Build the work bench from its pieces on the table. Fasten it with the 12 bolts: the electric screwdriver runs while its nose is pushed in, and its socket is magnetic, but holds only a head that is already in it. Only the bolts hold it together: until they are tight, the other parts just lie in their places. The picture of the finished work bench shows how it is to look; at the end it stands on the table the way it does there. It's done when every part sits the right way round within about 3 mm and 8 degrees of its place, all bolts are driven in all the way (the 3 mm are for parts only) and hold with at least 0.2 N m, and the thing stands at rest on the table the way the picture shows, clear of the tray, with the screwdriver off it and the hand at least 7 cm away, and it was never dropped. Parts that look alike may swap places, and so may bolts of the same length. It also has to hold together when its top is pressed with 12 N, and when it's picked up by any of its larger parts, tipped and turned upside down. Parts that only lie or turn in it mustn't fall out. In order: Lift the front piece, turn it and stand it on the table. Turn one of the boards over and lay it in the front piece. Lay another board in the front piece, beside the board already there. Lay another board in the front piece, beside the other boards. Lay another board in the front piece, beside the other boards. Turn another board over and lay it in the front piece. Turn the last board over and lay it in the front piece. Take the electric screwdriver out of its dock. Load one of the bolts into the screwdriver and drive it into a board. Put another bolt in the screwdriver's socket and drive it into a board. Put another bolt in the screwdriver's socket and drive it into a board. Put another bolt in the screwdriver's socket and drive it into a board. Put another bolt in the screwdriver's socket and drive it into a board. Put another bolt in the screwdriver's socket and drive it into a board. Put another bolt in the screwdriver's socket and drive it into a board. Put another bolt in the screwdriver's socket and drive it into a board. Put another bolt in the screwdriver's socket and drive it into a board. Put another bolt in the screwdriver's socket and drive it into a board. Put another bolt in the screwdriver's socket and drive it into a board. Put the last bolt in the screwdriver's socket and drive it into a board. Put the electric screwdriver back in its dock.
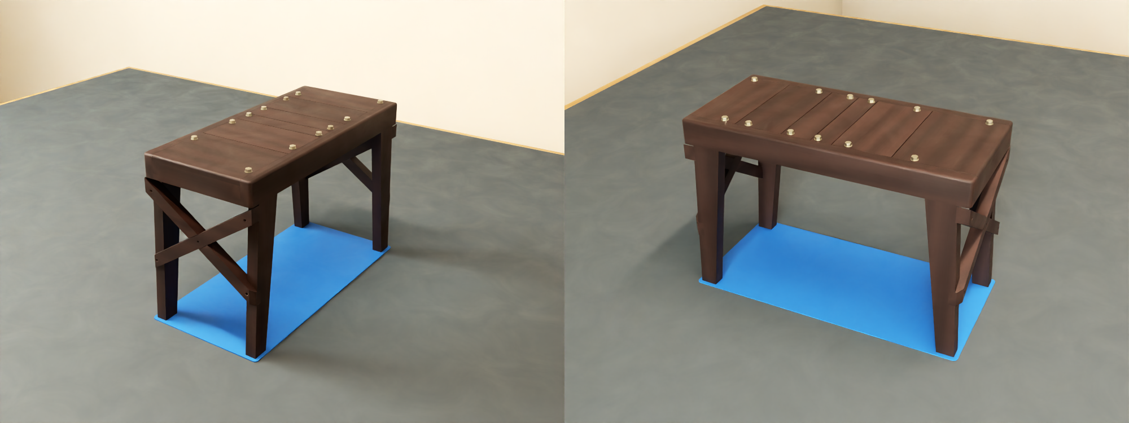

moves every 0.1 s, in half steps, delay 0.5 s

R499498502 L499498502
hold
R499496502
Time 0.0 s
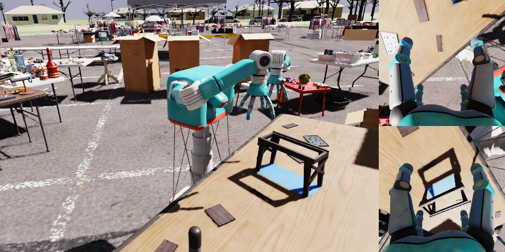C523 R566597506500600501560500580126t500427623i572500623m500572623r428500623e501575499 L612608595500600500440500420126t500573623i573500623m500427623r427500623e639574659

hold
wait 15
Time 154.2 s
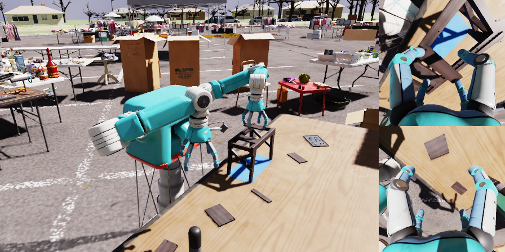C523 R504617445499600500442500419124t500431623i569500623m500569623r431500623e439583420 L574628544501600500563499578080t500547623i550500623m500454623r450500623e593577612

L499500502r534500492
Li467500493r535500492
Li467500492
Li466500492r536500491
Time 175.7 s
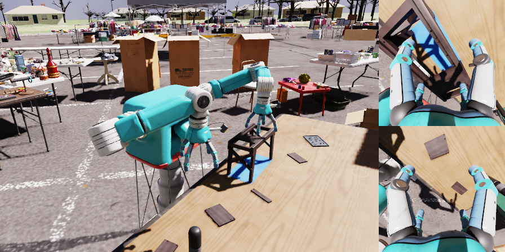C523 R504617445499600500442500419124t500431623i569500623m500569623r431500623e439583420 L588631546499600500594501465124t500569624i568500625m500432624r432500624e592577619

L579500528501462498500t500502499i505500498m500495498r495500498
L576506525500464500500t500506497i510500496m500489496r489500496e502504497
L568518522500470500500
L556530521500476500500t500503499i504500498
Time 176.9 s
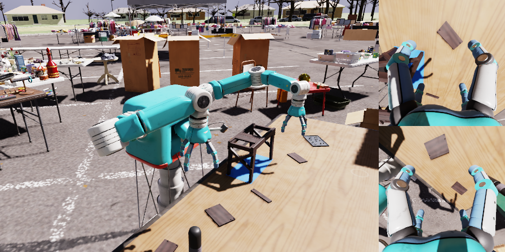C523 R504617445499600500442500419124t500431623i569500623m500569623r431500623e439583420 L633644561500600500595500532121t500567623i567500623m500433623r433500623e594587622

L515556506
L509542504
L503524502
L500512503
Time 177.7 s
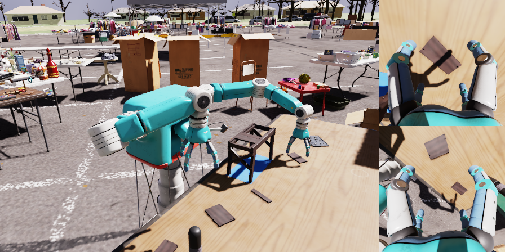C523 R504617445499600500442500419124t500431623i569500623m500569623r431500623e439583420 L642674564500600500595500532120t500566623i567500623m500433623r433500623e597601618

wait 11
L497502500
L497508500
L497516500
L497520500500502500500
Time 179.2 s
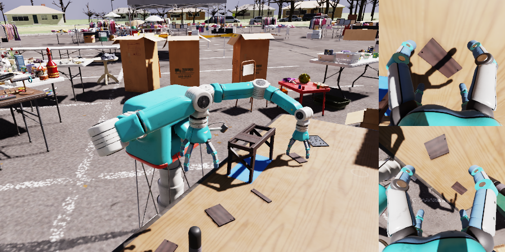C523 R504617445499600500442500419124t500431623i569500623m500569623r431500623e439583420 L643676564500600500595500532120t500566623i567500623m500433623r433500623e597601618

L497520500
L497518500
L499514502
L499510502
hold
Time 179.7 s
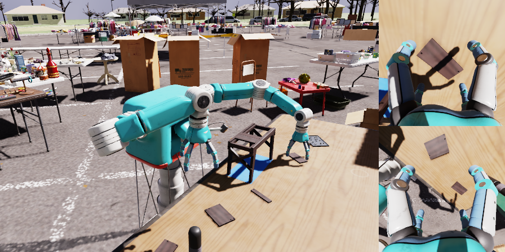C523 R504617445499600500442500419124t500431623i569500623m500569623r431500623e439583420 L642679564500600500595500532120t500566623i567500623m500433623r433500623e597603617

L497500500
hold
L499498502
hold
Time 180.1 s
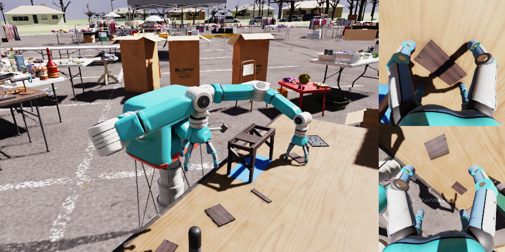C523 R504617445499600500442500419124t500431623i569500623m500569623r431500623e439583420 L642683564500600500595500531120t500566623i567500623m500433623r433500623e597605617

hold
Lt500499500i498500500m500503500r502500500
L499494502t500490500i490500500m500511500r511500500
L499490502t500488500i488500500m500513500r513500500
L500490500i488500500m500513500r513500500
Lt500494500i488500500m500512500r512500500
Lt500496500i501500500m500506500r500500501
Lt500496499i501500500m500505500r499500500
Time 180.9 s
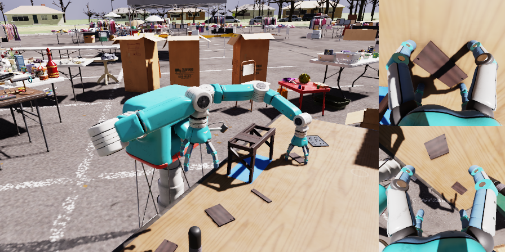C523 R504617445499600500442500419124t500431623i569500623m500569623r431500623e439583420 L642684564500600500595500531118t500566623i566500623m500434623r434500623e597605617

Lt500494499r498500500
Lt500503500i494500500m500505500r506500500
Lt500501501i488500501m500509500r512500500
hold
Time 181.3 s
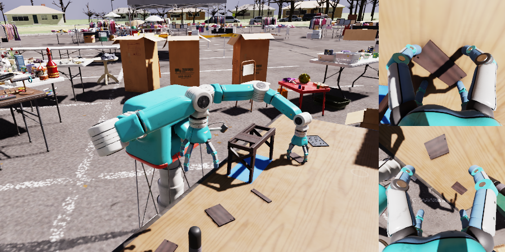C523 R504617445499600500442500419124t500431623i569500623m500569623r431500623e439583420 L642683564500600500595500531091t500554623i556500623m500450623r446500623e597605617

Lt500496500i486500500m500509499r513500500
Lt500493500i486500500r512500500
Lt500493499i486500499m500508498r514500499
Lt500494500i484500499m500508499r515500499
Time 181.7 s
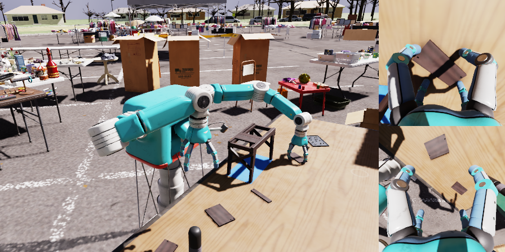C523 R504617445499600500442500419124t500431623i569500623m500569623r431500623e439583420 L642683564500600500595500531084t500551623i556500623m500454623r446500623e597605617

Lt500504500i495500500m500489501r503500500
Lt500502500
Li494500500r504500500
Li493500500
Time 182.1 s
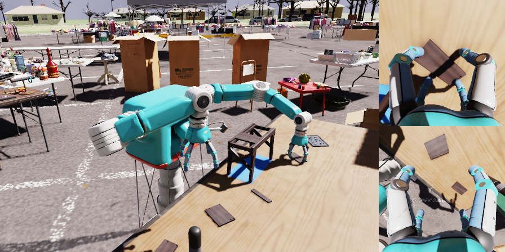C523 R504617445499600500442500419124t500431623i569500623m500569623r431500623e439583420 L642682564500600500595500531070t500547623i551500623m500463622r451500623e597605617

L497498500i492500500r505500500
L497496500i491500500
L497490500i490500500r506500500e501490498
L499482502r507500500
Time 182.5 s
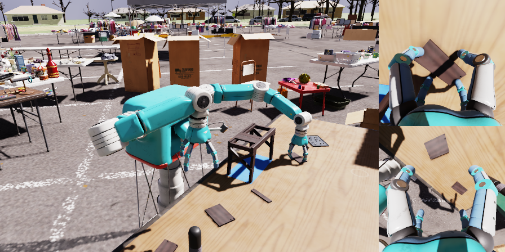C523 R504617445499600500442500419124t500431623i569500623m500569623r431500623e439583420 L642682564500600500595500531077t500547623i551500623m500457623r451500623e597605617

L499474502i489500499r508500500
L499470502r509500500
L497476500i489500499r510500500
L498482499i488500499r511500500
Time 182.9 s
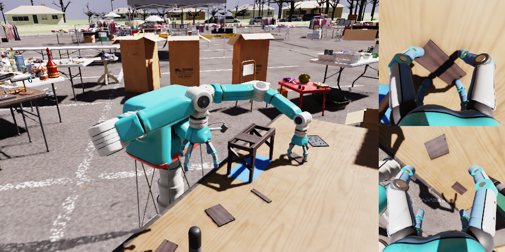C523 R504617445499600500442500419124t500431623i569500623m500569623r431500623e439583420 L642682564500600500595500531079t500547623i550500623m500454623r450500623e597604617

Lr512500499
Li487500499r513500499
Lr514500499
hold
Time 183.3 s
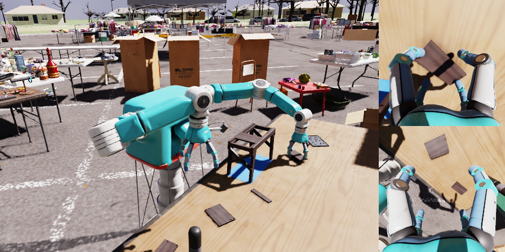C523 R504617445499600500442500419124t500431623i569500623m500569623r431500623e439583420 L642677564500600500595500531079t500547623i549500623m500454623r449500623e597601618

Li486500499r515500499
Lr516500499
Li485500499r517500499
Lr518500498
L499496502i484500498
Li483500498r519500498
Lr520500498
Li482500498
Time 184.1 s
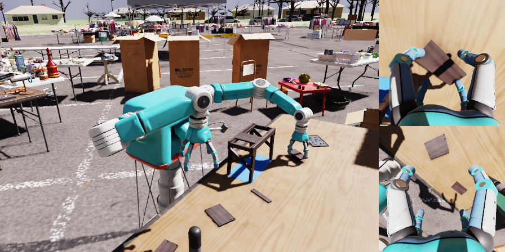C523 R504617445499600500442500419124t500431623i569500623m500569623r431500623e439583420 L642677564500600500595500531079t500547623i550500623m500454623r449500623e597601618

Li481500498r521500497
Lr522500497
Li480500498
Li479500498r523500497
hold
Li478500497r524500496
Li477500497r525500496
hold
Li476500496r526500496
Li475500496
Lr527500495
Li474500496
Lr528500495
Li473500495
Li472500495r529500494
Lr530500494
Li471500494
Li470500494r531500494
hold
Li469500493r532500493
hold
Li468500493r533500493
Lr534500492
Li467500492
Li466500492r535500492
hold
Li465500491r536500491
hold
L497494500i464500491r537500491
L496486499500498500500
L492474497500496500500
L489458495500494500500i463500490r538500490
L483444493500494500500
L477430491500492500500i462500490
L473420490500488500500r539500490
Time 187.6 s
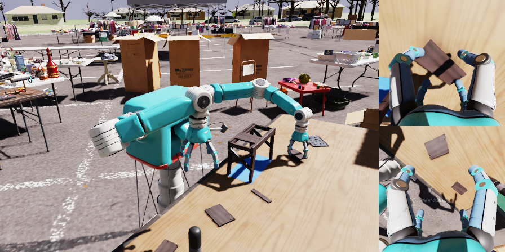C523 R504617445499600500442500419124t500431623i569500623m500569623r431500623e439583420 L642676564500600500595500532079t500547623i550500623m500454623r450500623e597601618

L474414488500488500500
L472412487500488500500i461500490r540500490
L471412486500488500500
L471414486502488501500
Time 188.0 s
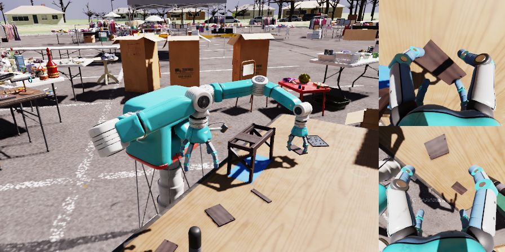C523 R504617445499600500442500419124t500431623i569500623m500569623r431500623e439583420 L638665562500600500593500537079t500547623i550500623m500454623r450500623e596595620

L472414487500488503500r541500489
L468418486499488502500i460500489e490460497
L462428485500488500500
L453442480500490500500i459500489
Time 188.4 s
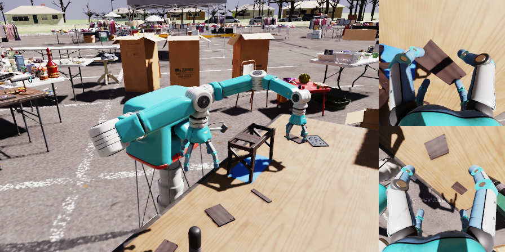C523 R504617445499600500442500419124t500431623i569500623m500569623r431500623e439583420 L633647559501600500589500545079t500547623i550500623m500454623r450500623e594587621

L443458473500490500500
L434472469500488500500
L423484466500488500500
L420492464500488500500
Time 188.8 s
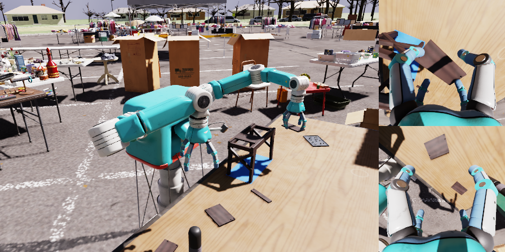C523 R504617445499600500442500419124t500431623i569500623m500569623r431500623e439583420 L626630556500600500585500553079t500547623i550500623m500454623r450500623e592579621

L418496463500488500500
L418498463499488502500
L418498463499488502500
L418498463500488500500
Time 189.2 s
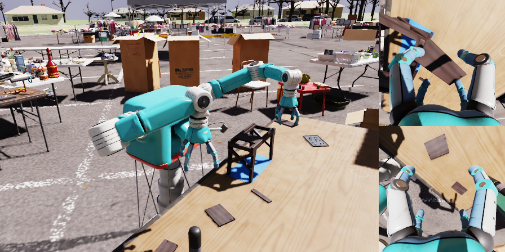C523 R504617445499600500442500419124t500431623i569500623m500569623r431500623e439583420 L612624549500600500580500560079t500547623i550500623m500454623r450500623e591575619

L419498461500488500500e492480457
L421500460500488500500
L422500461500490500500
L420502464499490502500
